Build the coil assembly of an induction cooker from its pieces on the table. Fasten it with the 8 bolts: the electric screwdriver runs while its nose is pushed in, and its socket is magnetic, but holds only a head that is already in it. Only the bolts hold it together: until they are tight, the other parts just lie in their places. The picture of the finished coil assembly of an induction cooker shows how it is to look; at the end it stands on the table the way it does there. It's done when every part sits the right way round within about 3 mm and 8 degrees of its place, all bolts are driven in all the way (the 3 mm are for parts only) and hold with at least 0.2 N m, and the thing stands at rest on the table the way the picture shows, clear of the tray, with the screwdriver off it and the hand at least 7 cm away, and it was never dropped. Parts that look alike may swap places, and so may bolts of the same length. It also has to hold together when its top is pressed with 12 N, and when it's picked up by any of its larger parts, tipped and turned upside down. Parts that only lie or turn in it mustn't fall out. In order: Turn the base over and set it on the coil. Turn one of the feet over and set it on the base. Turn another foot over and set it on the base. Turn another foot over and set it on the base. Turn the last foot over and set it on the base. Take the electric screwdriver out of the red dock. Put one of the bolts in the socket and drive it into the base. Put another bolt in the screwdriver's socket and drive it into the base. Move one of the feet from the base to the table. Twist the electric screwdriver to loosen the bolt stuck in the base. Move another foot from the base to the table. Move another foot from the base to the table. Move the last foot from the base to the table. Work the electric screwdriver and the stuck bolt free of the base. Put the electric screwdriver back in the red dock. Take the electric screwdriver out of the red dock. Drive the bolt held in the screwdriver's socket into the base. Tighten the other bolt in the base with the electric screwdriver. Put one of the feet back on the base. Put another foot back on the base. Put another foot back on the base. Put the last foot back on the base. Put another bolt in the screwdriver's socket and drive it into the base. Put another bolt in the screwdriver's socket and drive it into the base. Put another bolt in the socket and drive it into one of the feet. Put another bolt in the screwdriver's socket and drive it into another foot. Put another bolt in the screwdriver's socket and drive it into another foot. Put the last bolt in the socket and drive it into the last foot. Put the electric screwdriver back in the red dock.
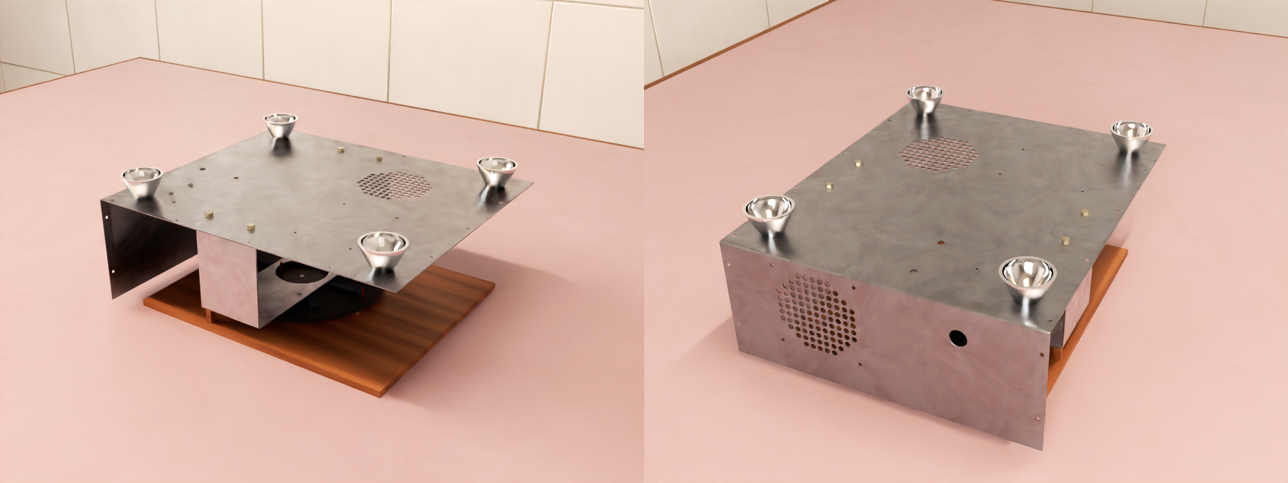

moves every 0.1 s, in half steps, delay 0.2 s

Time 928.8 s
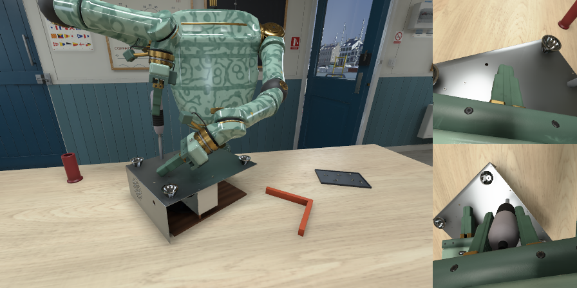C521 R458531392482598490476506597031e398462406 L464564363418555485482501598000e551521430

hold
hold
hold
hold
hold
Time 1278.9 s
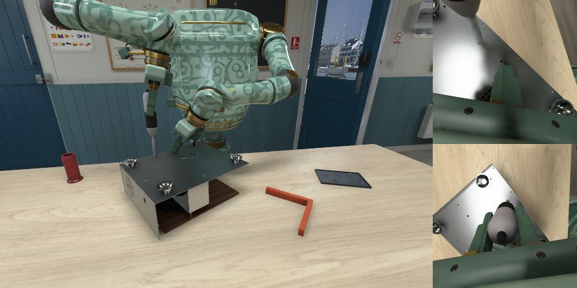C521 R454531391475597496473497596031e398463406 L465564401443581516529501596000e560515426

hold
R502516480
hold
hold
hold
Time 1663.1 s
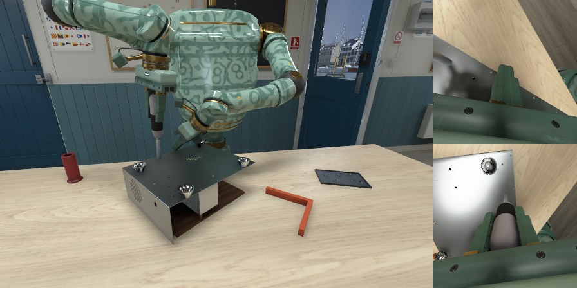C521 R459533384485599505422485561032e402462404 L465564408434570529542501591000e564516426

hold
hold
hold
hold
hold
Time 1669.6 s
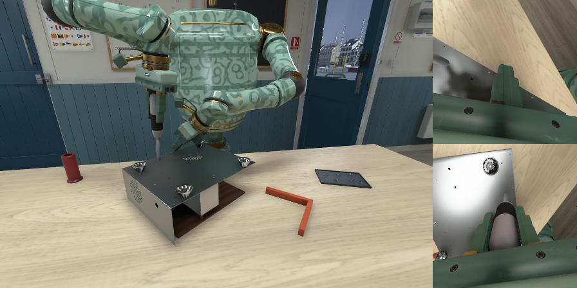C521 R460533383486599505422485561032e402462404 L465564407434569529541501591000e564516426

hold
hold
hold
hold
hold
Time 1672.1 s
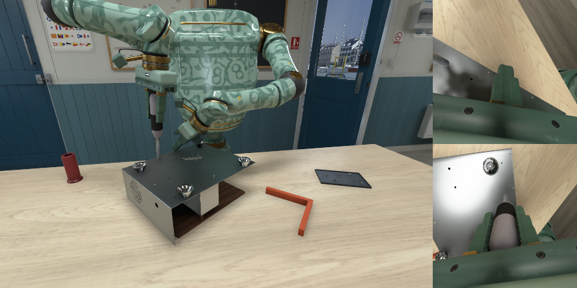C521 R460533383486599505422486561032e402462404 L465564407434570529542501591000e564516426

hold
hold
hold
hold
hold
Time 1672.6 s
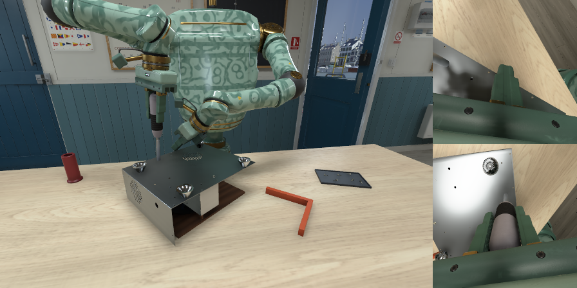C521 R460533383486599505422486561032e402462404 L465564407434570529542501591000e564516426

hold
hold
hold
hold
hold
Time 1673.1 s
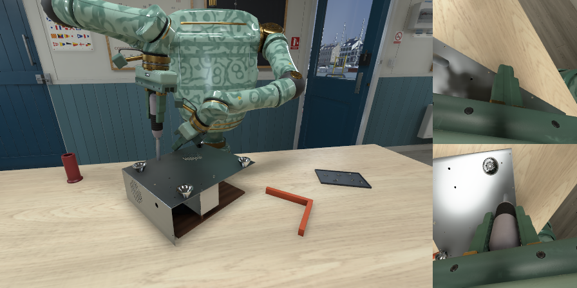C521 R460533383486599505422486561032e402462404 L465564407434570529542501591000e564516426

hold
hold
hold
hold
hold
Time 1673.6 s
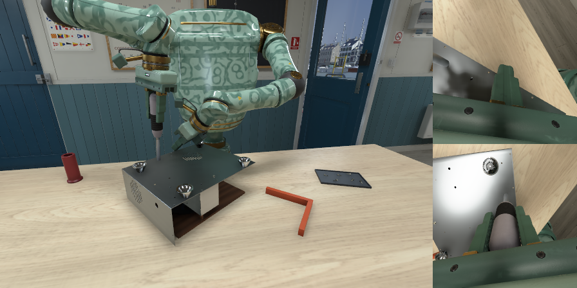C521 R460533383486599505422486561032e402462404 L465564407434570529541501591000e564516426

hold
hold
hold
hold
hold
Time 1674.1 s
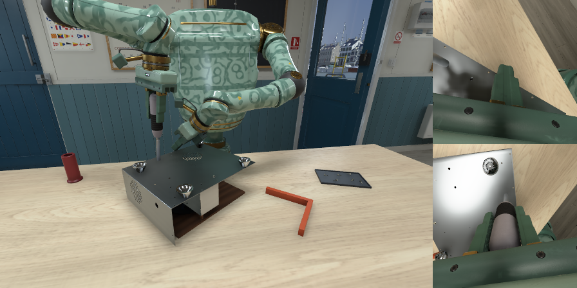C521 R460533383486599505422486561032e402462404 L465564407434569529542501591000e564516426

hold
hold
hold
hold
hold
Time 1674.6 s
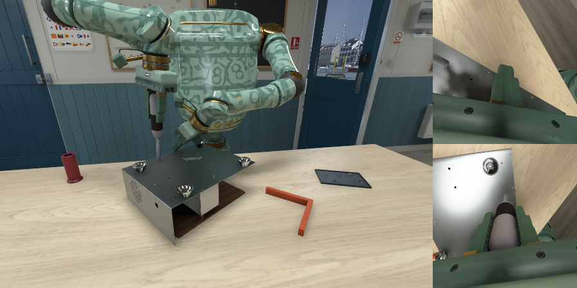C521 R460533383486599505422486561032e402462404 L465564407434569529541501591000e564516426

hold
hold
hold
hold
hold
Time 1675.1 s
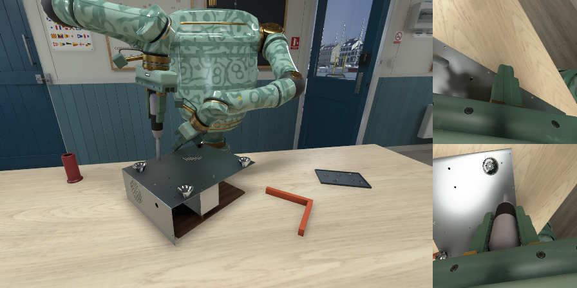C521 R460533383486599505422486561032e402462404 L465564407434569529541501591000e564516426

hold
hold
hold
hold
hold
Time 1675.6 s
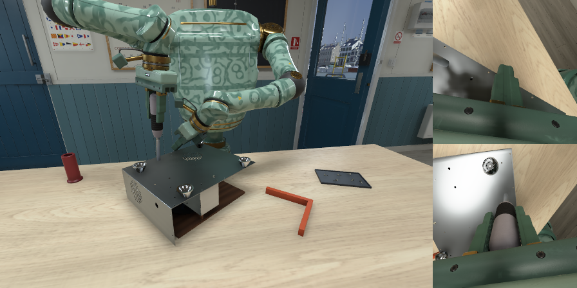C521 R460533383486599505422486561032e402462404 L465564407434569529542501591000e564516426

hold
hold
hold
hold
hold
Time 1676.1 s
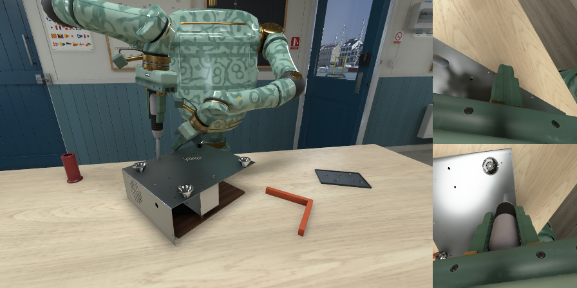C521 R460533383486599505422486561032e402462404 L465564407434569529542501591000e564516426

hold
hold
hold
hold
hold
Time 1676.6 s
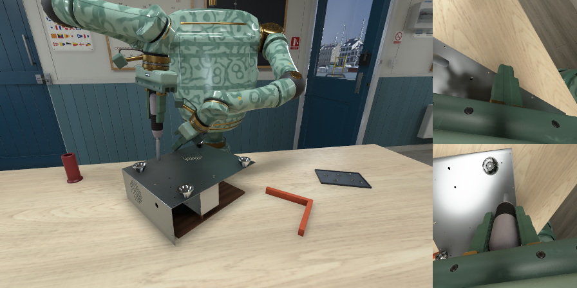C521 R460533383486599505422485561032e402462404 L465564407434569529541501591000e564516426

hold
hold
hold
hold
hold
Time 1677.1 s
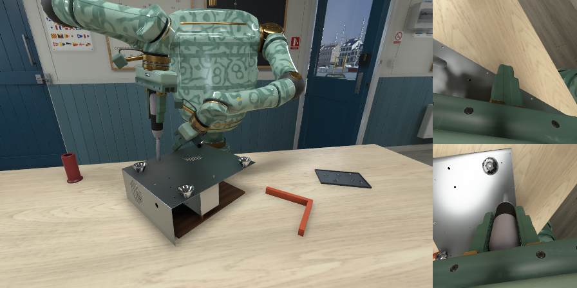C521 R460533383486599505422486561032e402462404 L465565408435570530542501591000e563516426

hold
hold
hold
hold
hold
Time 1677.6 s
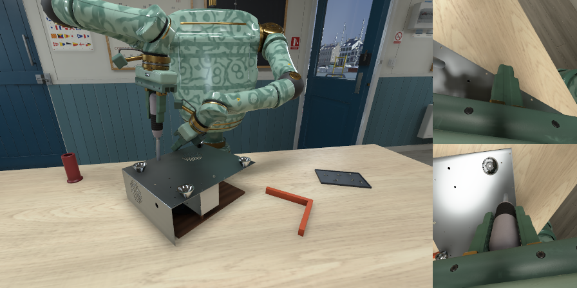C521 R460533383486599505422486561032e402462404 L464565408435570530542501591000e563516426

hold
hold
hold
hold
hold
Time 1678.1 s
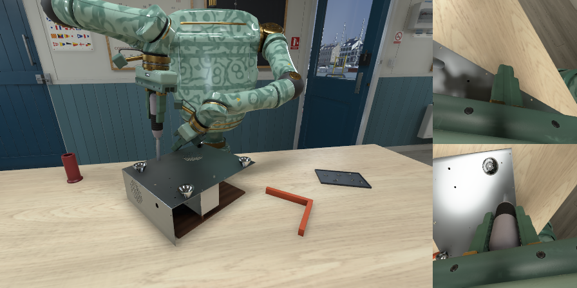C521 R460534383486599505422486561032e402462404 L464565408435570530542500591000e563516426

hold
hold
hold
hold
hold
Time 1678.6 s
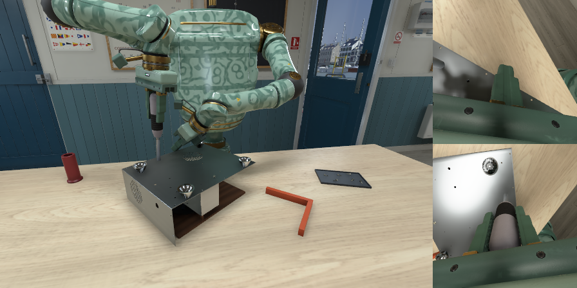C521 R460533383486599505422486561032e402462404 L464565408435570530542500591000e563516426

hold
hold
hold
hold
hold
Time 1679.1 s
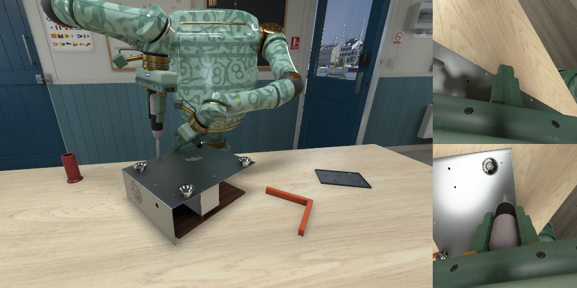C521 R460533383486599505422486561032e402462404 L464565408435570530542500591000e563516426

hold
hold
hold
hold
hold
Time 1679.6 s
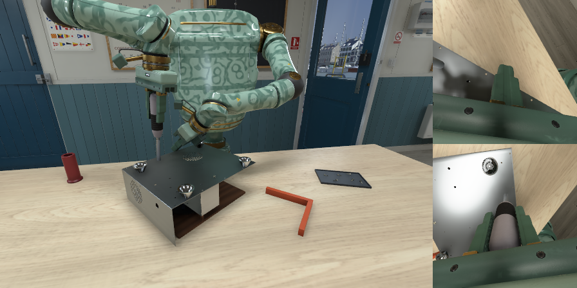C521 R460534383486599505422486561032e402462404 L464565408435570530542500591000e563516426

hold
hold
hold
hold
hold
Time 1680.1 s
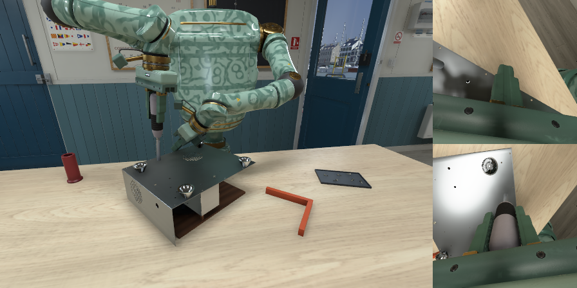C521 R460534383486599505422486561032e402462404 L464565408435570530542500591000e563516426

hold
hold
hold
hold
hold
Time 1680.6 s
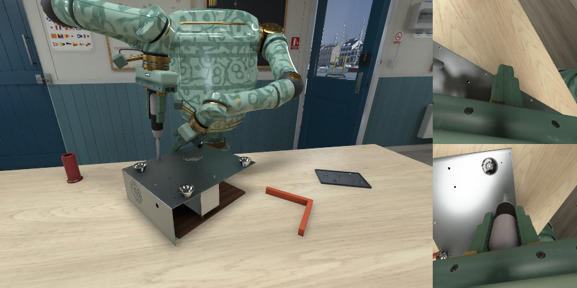C521 R460534383486599505422486561032e402462404 L464565408435570530542500591000e563516426

hold
hold
hold
hold
hold
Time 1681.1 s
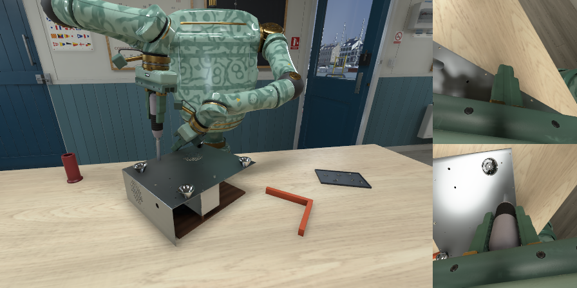C521 R460534383486599505422486561032e402462404 L464565408435570530542500591000e563517426

hold
hold
hold
hold
hold
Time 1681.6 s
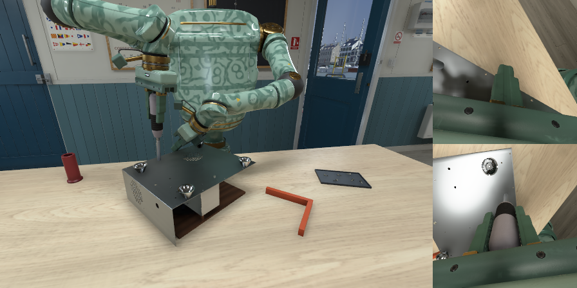C521 R460534383487599505422486561031e402462404 L464565408435570530542500591000e563516426

hold
hold
hold
hold
hold
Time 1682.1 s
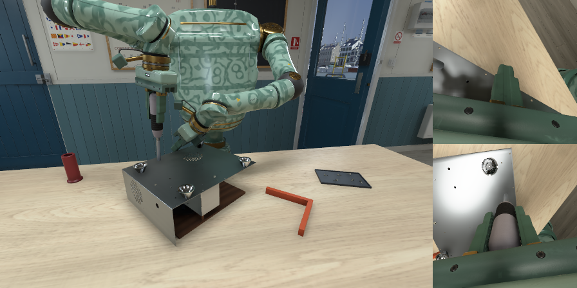C521 R460534383486599505422486561031e402462404 L464565408435570530542500591000e563517427

hold
hold
hold
hold
R502506496
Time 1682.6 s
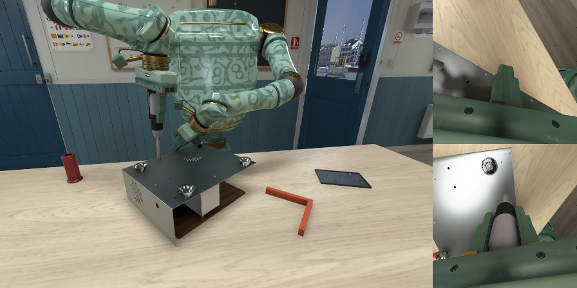C521 R460534383487599506422486561031e402462404 L464565408435570530542500591000e563516426

R504506495502498511490
R503508493502500511490
R505508492501500509490 L512512493
R506510494501498509490
L510512494
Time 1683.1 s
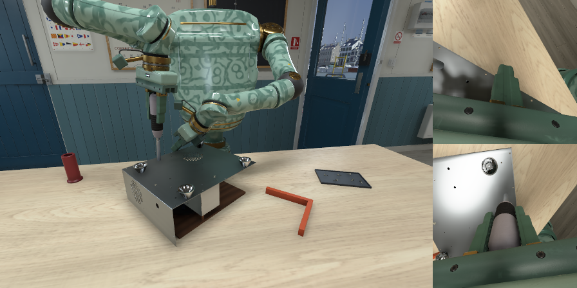C521 R460534383486599505422486561031e402462404 L464565408435570530542500591000e563517426

hold
hold
R502508496502500508500
hold
hold
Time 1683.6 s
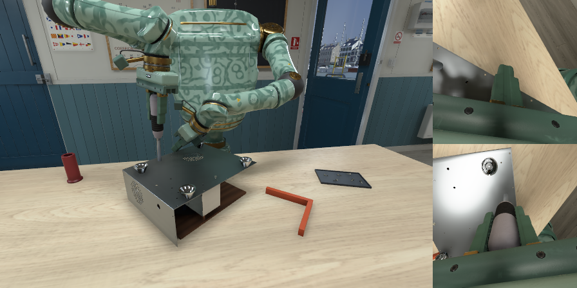C521 R460534383486599503422487561031e402462404 L465566408435570530542500591000e563516426

hold
hold
R503506498
hold
hold
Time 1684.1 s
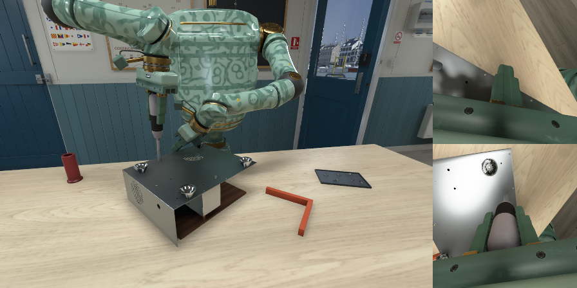C521 R460534383486599504422487562031e402463404 L465566408435570530542500591000e563516426

R502508496
R502508496 L509512495
R504508495506498506500 L509514495
L509516495
R504510495
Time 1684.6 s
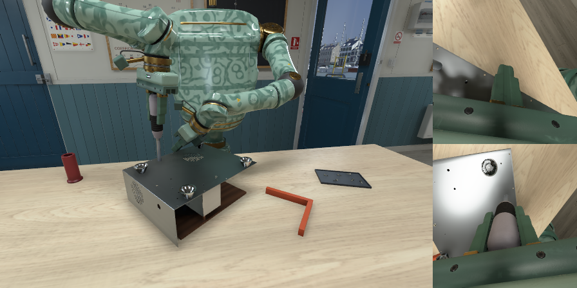C521 R460534382486599504422486561031e403463404 L465566408435570530542501591000e563517427

R504510495506500506500 L509518495
hold
R504508495
R504508495
hold
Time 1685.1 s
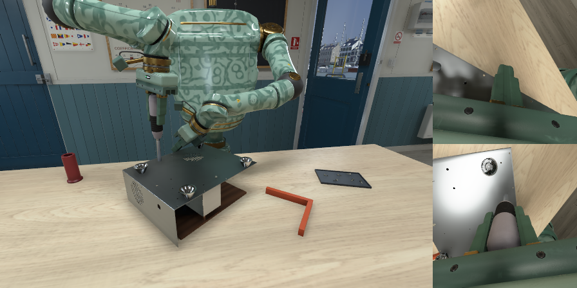C521 R460535382486599506422486561031e403463403 L464566408435570530542501591000e563517427

hold
hold
hold
hold
hold
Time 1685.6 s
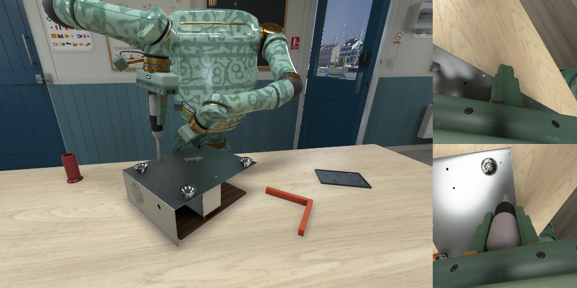C521 R461535382486599506422485561031e403463403 L464566408435570530542501591000e563517427

hold
hold
hold
hold
hold
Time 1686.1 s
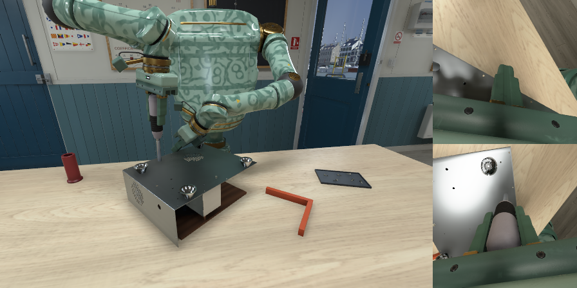C521 R461535382487599507422485561031e403463403 L464566408435570530542501591000e563517427

hold
hold
hold
R502508496
R502508496
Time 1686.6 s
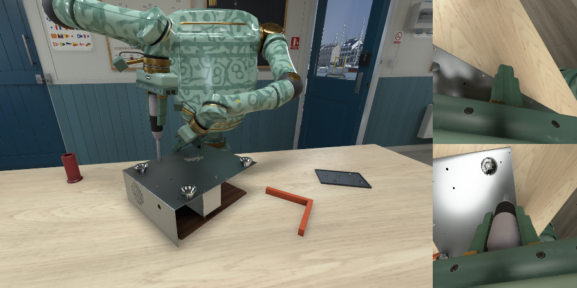C521 R461535382486599505422486561031e403463403 L464566408435570530542501591000e563517427

hold
hold
R504508495
R502508496
R502506496
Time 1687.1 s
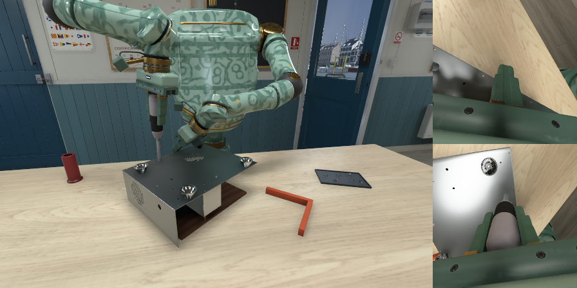C521 R461535382486599505422486561031e403463403 L465566408435570530542501591000e563517427

R502508496
R501508497505500504490
R502506496506500506490
R502506496506500506490
hold
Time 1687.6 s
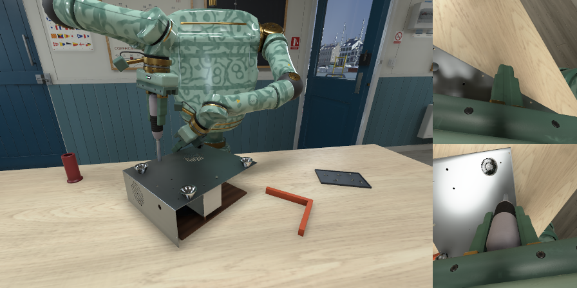C521 R461535382486599505422486561031e403463403 L465567408435570530542501591000e563517427

hold
hold
R501506497503498505500
R499504498503498505500
R497504499500500504500
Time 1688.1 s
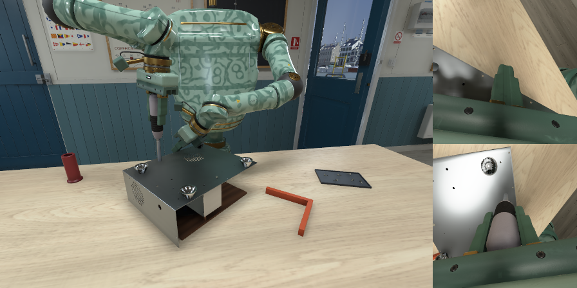C521 R461535382487599505422486561031e403463403 L465567408435570530542500591000e563517427

R497504499
R497502499502500503490
R497500499500500504490
R498502501500500504470
R497502499
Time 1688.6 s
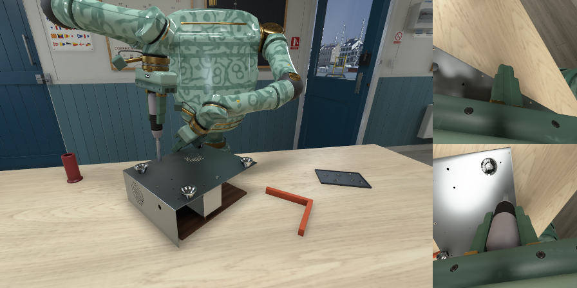C521 R460534383488599503422489561031e401463405 L465567408435570530542500591000e563517427

R499502498
hold
hold
hold
hold
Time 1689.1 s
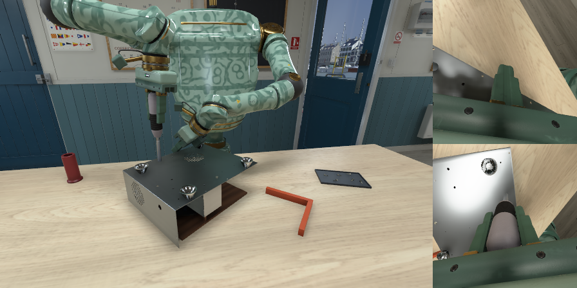C521 R460534383488599503422489561031e401463405 L465567408435570530542500591000e563517427

hold
hold
hold
hold
hold
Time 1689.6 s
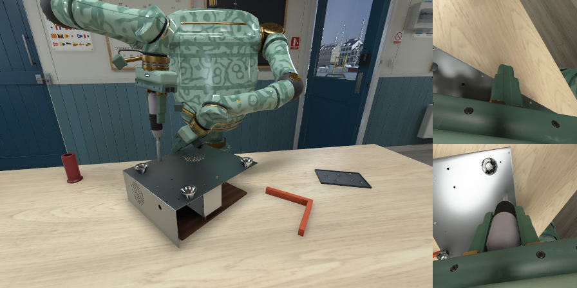C521 R460534383488599503422489561031e401463405 L465567408435570530542500591000e563517427

hold
hold
hold
hold
hold
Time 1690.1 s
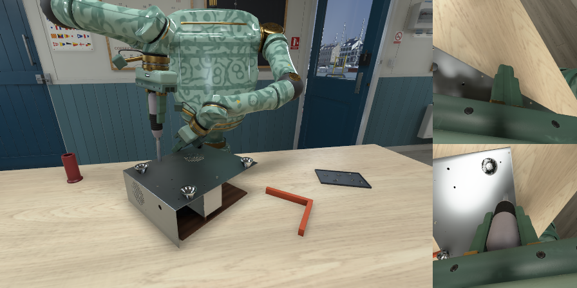C521 R460534383489599503422489561031e400463405 L465567408435570530542500591000e563517427

hold
R497504499502500503500
hold
R496502500501500502500
R496502498501500502500
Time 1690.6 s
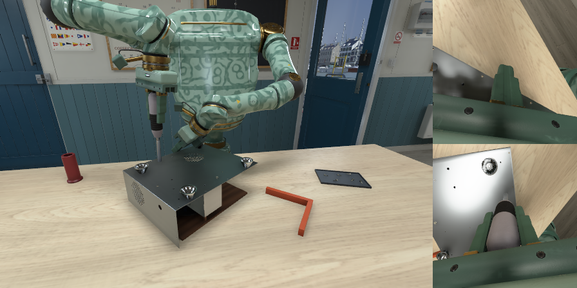C521 R460534383489599502422490561031e400463405 L465567408435570530542500591000e563517427

R497504499
hold
hold
R498504501
R497502499501500502500
